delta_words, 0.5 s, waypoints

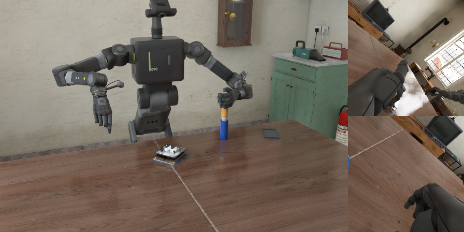R -299 519 1338, 1 100 0, 33 0 -94, 30, tips 16 16 124, 15 78 125, 6 44 74, -10 40 66, -22 39 59. L 189 444 1565, -100 0 -8, -8 1 100, 0, tips 54 -100 78, 22 -52 82, 5 -46 80, -12 -48 82, -30 -61 85. Base. Camera 671, -1 33 94, 100 2 0

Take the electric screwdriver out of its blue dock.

R right 0 open 1t500500500i500500500m500500500r500500499l500500500 L left 2 up 1 tipleft 1t501500500i500501497m500502496r500502498l500501499 B500500500
